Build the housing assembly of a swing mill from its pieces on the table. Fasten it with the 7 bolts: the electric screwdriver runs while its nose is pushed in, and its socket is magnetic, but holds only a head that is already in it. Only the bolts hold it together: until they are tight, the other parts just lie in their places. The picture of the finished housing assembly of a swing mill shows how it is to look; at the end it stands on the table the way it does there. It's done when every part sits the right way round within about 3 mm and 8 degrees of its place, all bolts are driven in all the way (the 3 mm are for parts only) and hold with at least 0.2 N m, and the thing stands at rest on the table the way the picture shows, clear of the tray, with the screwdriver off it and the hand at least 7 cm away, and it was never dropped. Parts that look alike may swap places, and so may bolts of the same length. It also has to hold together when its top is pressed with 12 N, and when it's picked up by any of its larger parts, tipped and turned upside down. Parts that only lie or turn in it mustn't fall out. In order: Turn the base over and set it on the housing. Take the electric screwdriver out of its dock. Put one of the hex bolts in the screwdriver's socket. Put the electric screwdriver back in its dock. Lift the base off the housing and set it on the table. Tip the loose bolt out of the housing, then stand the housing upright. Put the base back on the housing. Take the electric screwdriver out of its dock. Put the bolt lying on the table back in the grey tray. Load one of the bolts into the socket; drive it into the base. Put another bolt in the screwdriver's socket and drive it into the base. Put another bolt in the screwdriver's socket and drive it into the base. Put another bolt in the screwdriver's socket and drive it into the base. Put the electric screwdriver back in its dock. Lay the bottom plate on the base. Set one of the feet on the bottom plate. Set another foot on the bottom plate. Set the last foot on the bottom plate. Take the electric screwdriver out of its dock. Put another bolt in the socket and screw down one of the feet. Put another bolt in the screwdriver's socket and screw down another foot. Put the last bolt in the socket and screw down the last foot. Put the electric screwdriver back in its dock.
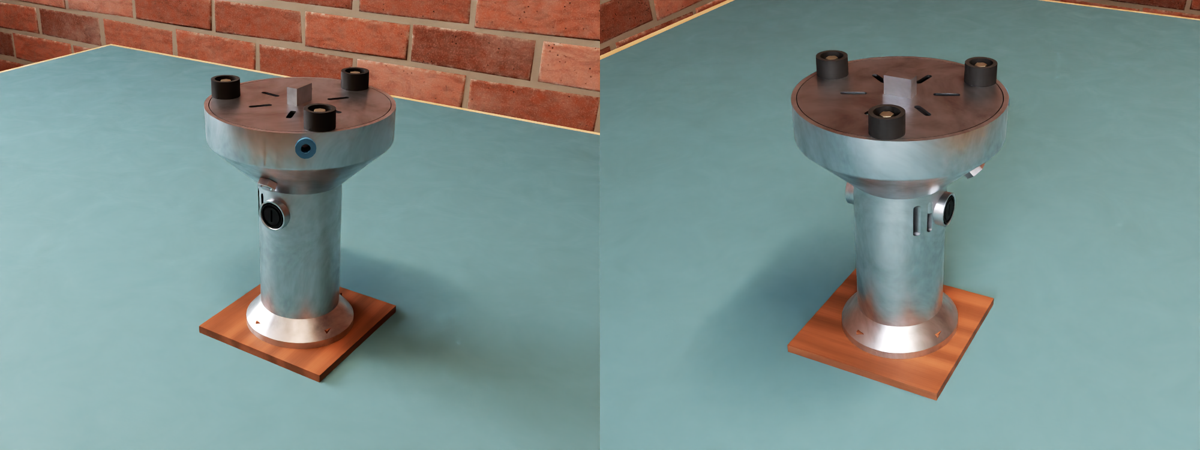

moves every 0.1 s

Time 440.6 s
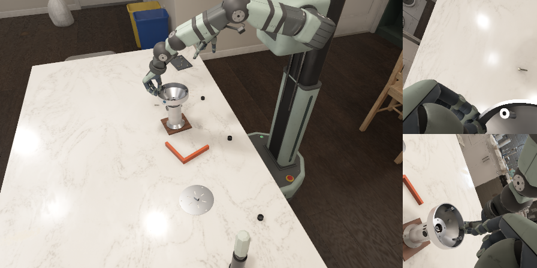C545 R502639502482598510423493437061t513489603i513589604m505537563r492534555e520552563 L453672484523597493593476470000t513467604i517457605m504458604r491464601e528585474

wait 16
L502499500501501500500
L502499500501502499500
L501500500501502499500
hold
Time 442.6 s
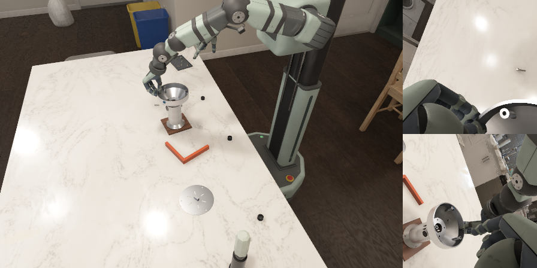C545 R502639502482598510423493437061t513489603i513589604m505537563r492534555e520552563 L453673484523597494592476468000t513467604i517457605m504458604r491464601e528585473

L501499500
hold
L502499500r500501499
hold
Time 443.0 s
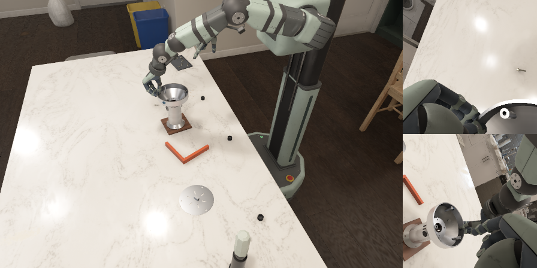C545 R502639502482598510423493437061t513489603i513589604m505537563r492534555e520552563 L453673484523597494592477468000t513467604i517457605m504458604r491464600e528586473

hold
L502499501
hold
L501499500
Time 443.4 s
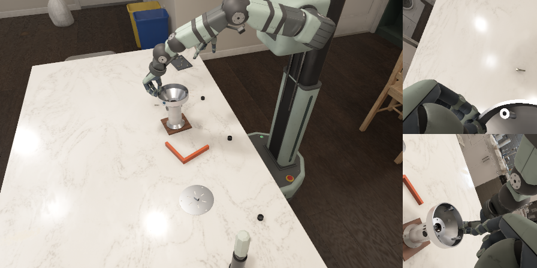C545 R502639502482598510423493437061t513489603i513589604m505537563r492534555e520552563 L453673484523597494592477468000t513467604i517457605m504458604r490464600e528586473

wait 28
Lt503469481
Lr500501500
hold
Lt502477488i499512494m500507496
Lt500493498i500504499m500502499r500500499
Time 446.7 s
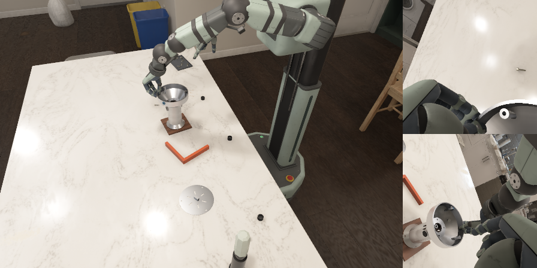C545 R502639502482598510423493437061t513489603i513589604m505537563r492534555e520552563 L453673484523597494592477468000t513466603i517457605m504458604r490464601e528586473

Lt500501500i500499500m500499500
Lr500499500
Lt500500499m500499500r500498500
Lt500500499i500499500m500499500
Lt500502500i500497500m500497500r500496500
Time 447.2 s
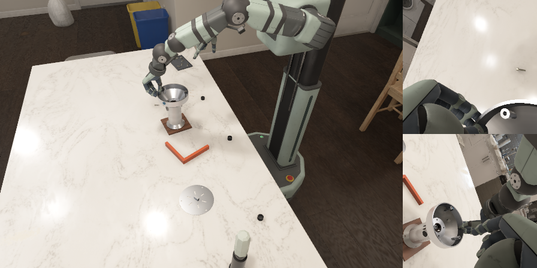C545 R502639502482598510423493437061t513489603i513589604m505537563r492534555e520552563 L453673484523597494592476468001t513469604i517455605m504457604r490463600e528586473

Lt500507500i500492499m500491500r500493500
Lt500511501i500489500m500488501r499483502
Lt500512501i500487501m500487501r500481502
Lt500507501m500490501
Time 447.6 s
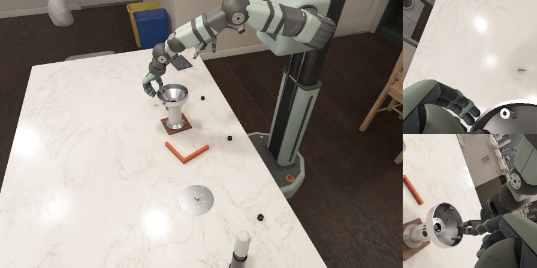C545 R502639502482598510423493437061t513489603i513589604m505537563r492534555e520552563 L453673484523597494592476468017t513477604i517446605m504447605r490452601e528586473

Lr500491500
hold
hold
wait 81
R501500501
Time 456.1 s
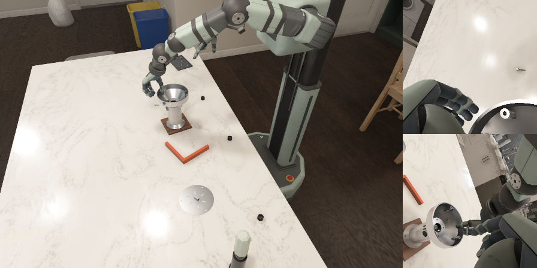C545 R502639502482598510423493437061t513489603i513589604m505537563r492534555e520552563 L453673484523597494592476468029t513482605i517440606m504440606r490439602e528586473

R497501507499500499500 L501498501
R492502514497500498500 L501496501
R486503523495499498500e480509534 L501495501
R480504530494499497500 L501494501
